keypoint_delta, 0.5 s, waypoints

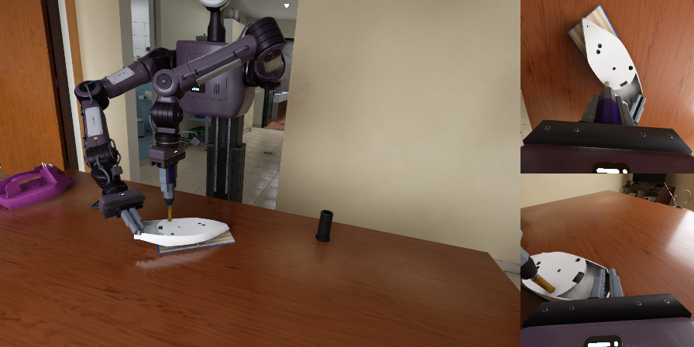R -303 429 710, 66 47 -58, -66 0 -75, 7. L -241 330 794, 0 100 0, -28 0 -96, 29. Base. Camera 493, 3 32 95, 100 -8 0

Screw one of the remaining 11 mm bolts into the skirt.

R500500500497501496505501506 L500505501508500526492500471 B500500500
